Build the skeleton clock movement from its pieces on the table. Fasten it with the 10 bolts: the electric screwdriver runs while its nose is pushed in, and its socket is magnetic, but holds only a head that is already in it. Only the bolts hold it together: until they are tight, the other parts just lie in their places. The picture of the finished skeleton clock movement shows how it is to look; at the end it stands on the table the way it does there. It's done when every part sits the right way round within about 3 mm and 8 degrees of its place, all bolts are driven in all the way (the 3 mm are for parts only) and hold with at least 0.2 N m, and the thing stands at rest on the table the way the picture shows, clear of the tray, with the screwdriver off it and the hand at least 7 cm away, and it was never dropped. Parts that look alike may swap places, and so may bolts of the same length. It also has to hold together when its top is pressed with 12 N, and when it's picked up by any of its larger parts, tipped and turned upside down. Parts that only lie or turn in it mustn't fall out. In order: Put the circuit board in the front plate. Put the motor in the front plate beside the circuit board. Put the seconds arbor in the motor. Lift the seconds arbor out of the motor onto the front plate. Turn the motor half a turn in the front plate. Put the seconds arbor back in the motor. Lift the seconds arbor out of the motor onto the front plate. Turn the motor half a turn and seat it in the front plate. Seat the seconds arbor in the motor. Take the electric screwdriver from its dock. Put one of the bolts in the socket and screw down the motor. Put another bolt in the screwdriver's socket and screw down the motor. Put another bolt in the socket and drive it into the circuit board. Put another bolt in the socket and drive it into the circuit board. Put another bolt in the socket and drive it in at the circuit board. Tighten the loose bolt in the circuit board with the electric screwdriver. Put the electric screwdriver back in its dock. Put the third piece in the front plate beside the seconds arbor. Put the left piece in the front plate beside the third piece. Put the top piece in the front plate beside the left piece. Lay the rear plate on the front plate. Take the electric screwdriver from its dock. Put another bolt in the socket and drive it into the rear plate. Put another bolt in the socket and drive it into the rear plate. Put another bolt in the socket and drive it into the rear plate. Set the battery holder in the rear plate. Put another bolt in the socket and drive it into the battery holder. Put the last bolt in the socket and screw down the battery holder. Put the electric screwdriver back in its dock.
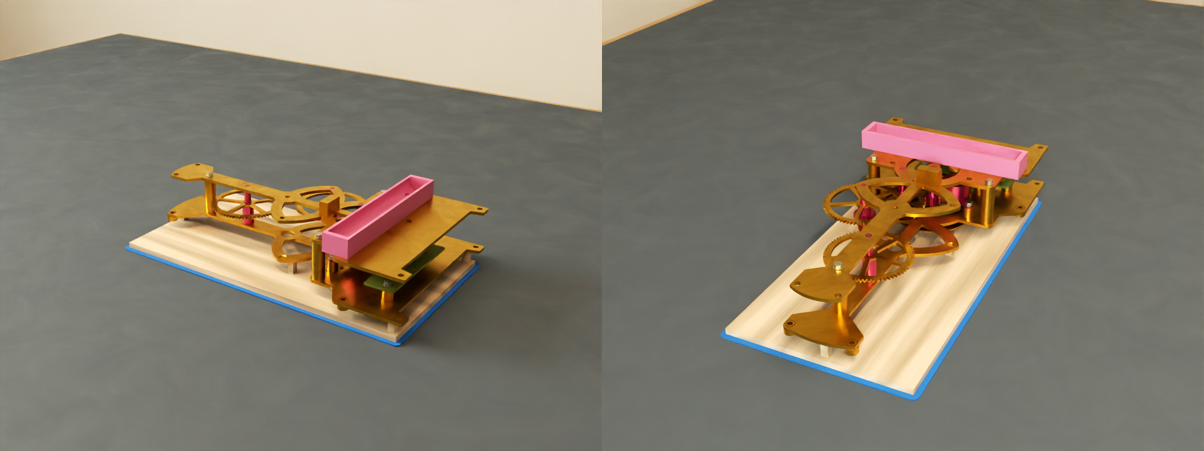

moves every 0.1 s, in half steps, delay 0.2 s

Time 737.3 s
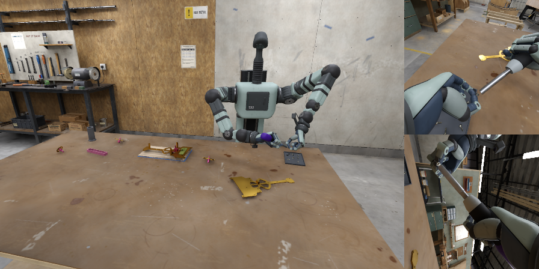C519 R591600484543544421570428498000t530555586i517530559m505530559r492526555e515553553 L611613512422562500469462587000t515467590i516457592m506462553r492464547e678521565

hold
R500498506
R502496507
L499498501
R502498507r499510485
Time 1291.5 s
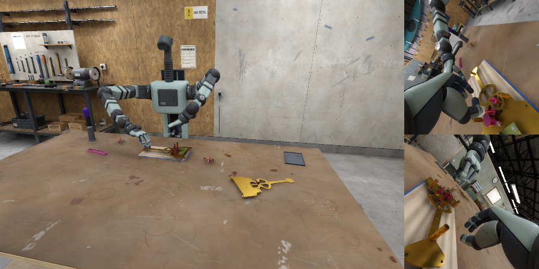C519 R420615530536590474572456446014t513526604i520553605m505553605r491534555e340551604 L460607536492599487599506486005t515473590i515447592m506464562r491466555e516528593

R432484559512496514500
R432482559510496515500
R433476558509498514500
R432476562510498515500
R431478566510498515500
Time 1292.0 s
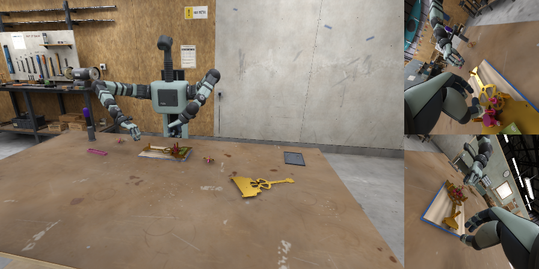C519 R402610547524596484578471444014t513526604i520553605m505553605r491534555e328544620 L460607536492599487599506486005t515473590i515447592m506464562r491466555e517528593

R429478565510498515500
R428480561510498515500
R429480559510498515500
R428482561510498515500
R437482554509498514500
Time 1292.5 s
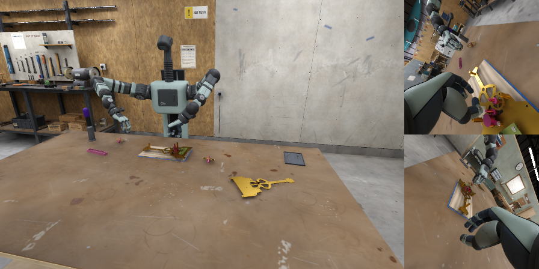C519 R380604566510599493582488443014t513526604i520553605m505553605r491534555e319541639 L460607536492599487599506486005t515473590i515447592m506464562r491466555e517528593

R450484543507498513500
R462488530506500508500
R474490522504500507500
R485494513
hold
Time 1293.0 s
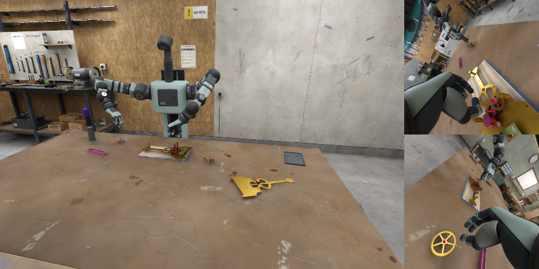C519 R368601576502600499583498444014t513526604i520553605m505553605r491534555e315544649 L460607536492599487599506486005t515473590i515447592m506464562r491466555e517528593

hold
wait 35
Ri500501500
Rt500493501i500508502m500495497
Rt500481502i498521502m499485483
Rt500470500i496529499m500484469
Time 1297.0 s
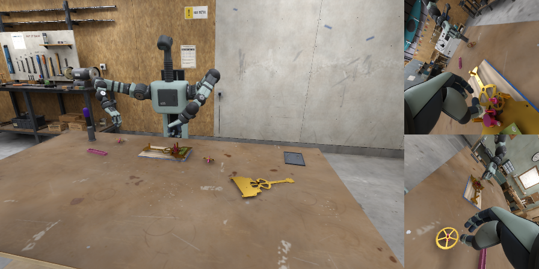C519 R367601577500600500583500444015t513526604i520553605m505553605r491534555e315544650 L459607536492599487599506486005t515473590i515447592m506464562r491466555e516528593

Rt500471498i496527497m499492467
Rt500481497m500499478
Ri496507498m501500490
Rm501499495
Rm501500497
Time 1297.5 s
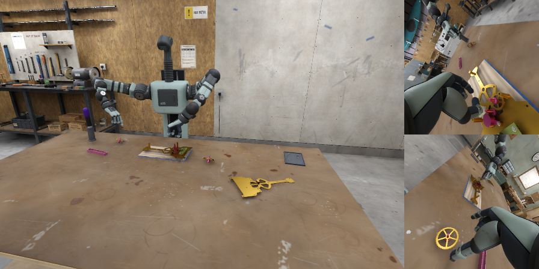C519 R367601577500600500583500444059t513492604i516588604m504537566r491534555e315544650 L459607536492599487599506486005t515473590i515447592m506464562r491466555e516528593

hold
hold
R503500503500496503500t500502501i500497501
R504502504499484507500t500505501i500494501
R506506506496472513500t500508500i500491499
R510510507495458520500t500510495i500491494e516472466
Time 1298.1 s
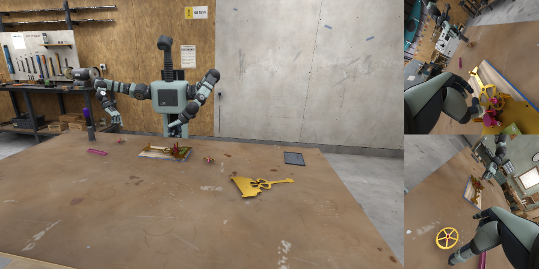C519 R367601577498600499586501448057t513491604i513586605m505537563r491534555e316543649 L459607536492599487599506486005t515473590i515447592m506464562r491466555e516528593

R514514508493448524500t500509493i500491490
R516518510492442526500i500491488
R516518512492438528500t500499495i500491492
R514518514493438527500i501491496
R513518515493438527500t498495490i501490500
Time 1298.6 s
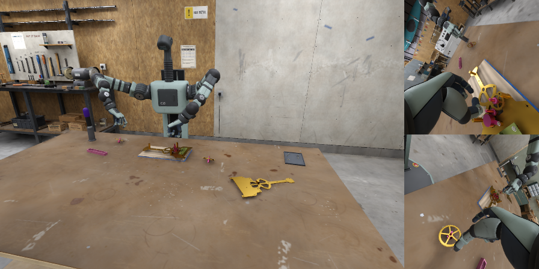C519 R369605579479597487598520493031t514509606i513569592m505537563r491534555e322534639 L459607536492599487599506486005t515473590i515447592m506464562r491466555e516528593

R513518515491438527500t499499488i501489500
R512516514491438527500t500505491i501495500
R512516514492440528500t501508495i501495500
R510518513493444527500t501510497e540478464
R507516510493452521500t501510499
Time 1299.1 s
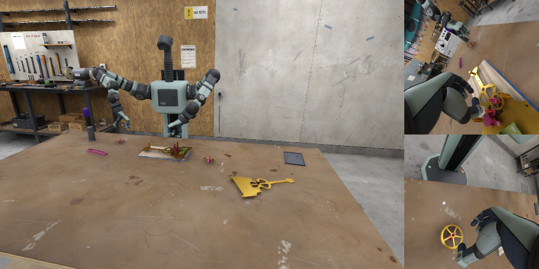C519 R372610581469589467581543539025t513509592i514557591m505537563r491534555e332523629 L460607536492599487599506486005t515473590i515447592m506464562r491466555e516528593

R503516506495466514500t501511500
R496520499497482509500t500499500i500497499
R491522495t500500499i501495498m500500498r500500498
Rt500503498i501493497m500500497
R499502499t500506498i501494497r500500497
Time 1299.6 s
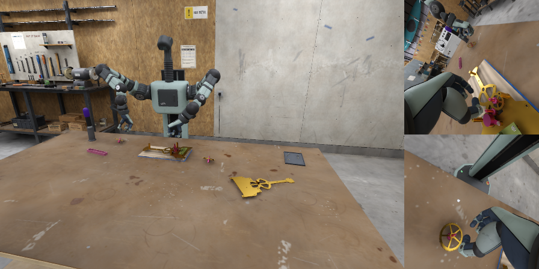C519 R372616581469583454557555561013t514519591i515552591m505537562r491534555e337522624 L460607536492599487599506486005t515473590i515447592m506464562r491466555e517528593

Rt500506498m500500497
Rt501501501i499507503m500500502r500500502
Rm500500502
Rt500499502
Rm500500502r500500501
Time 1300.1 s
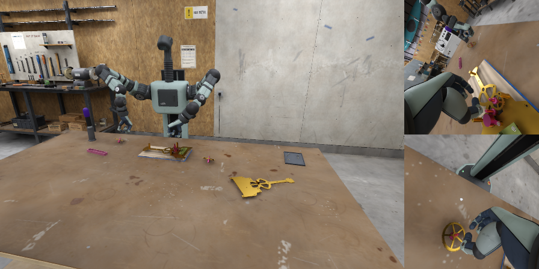C519 R372616581469583454558555560007t515525590i515552591m505537561r491534554e337523623 L460607536492599487599506486005t515473590i515447592m506464562r491466555e517528593

hold
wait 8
R496508496
R490524490499498499500
R488530489
R490526487499498499500
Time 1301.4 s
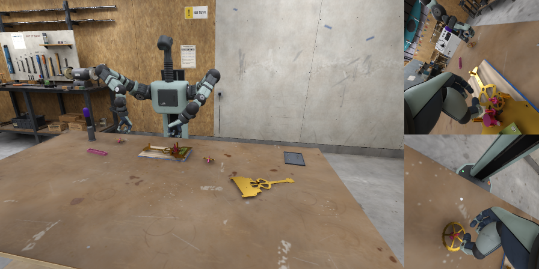C519 R371617580469583454558555560009t514524591i515555592m505537563r491534555e336524622 L460607537492599487599506486005t515473590i515447592m506464562r491466555e517528593

R496516493
hold
R500500503
hold
hold
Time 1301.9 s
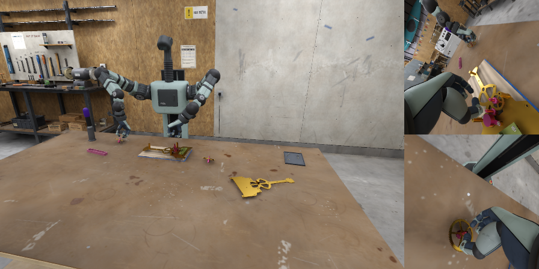C519 R370623578471583453557555561009t514524591i515555592m505537563r491534555e336526621 L460607536492599487599506486005t515473590i515447592m506464562r491466555e517528593

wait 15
R501506496
R498514490501500499500
R497512492
hold
R501500501
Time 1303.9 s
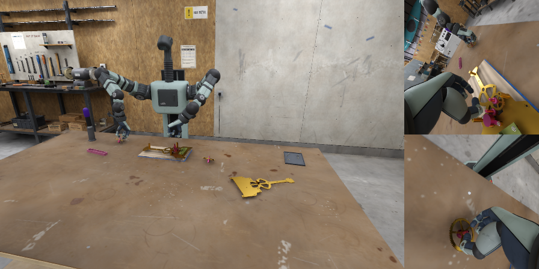C519 R369625576471584453558554561009t514524591i515555592m505537563r491534555e337527619 L460607536492599487599506486005t515473590i515447592m506464562r491466555e517528593

hold
hold
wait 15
R500500503
R497500503
hold
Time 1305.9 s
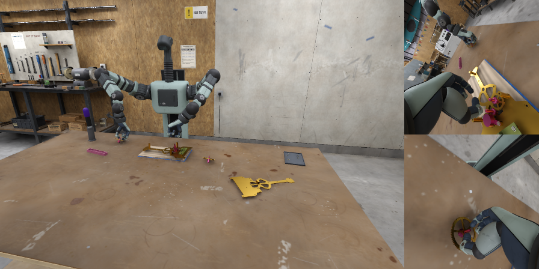C519 R369625576471584453558554561009t514524591i515555592m505537563r491534555e337528619 L460607536492599487599506486005t515473590i515447592m506464562r491466555e517528593

R499500501
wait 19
Rt500504500i500496500
Rt500505500i500495500
Ri500495500
Ri500495500
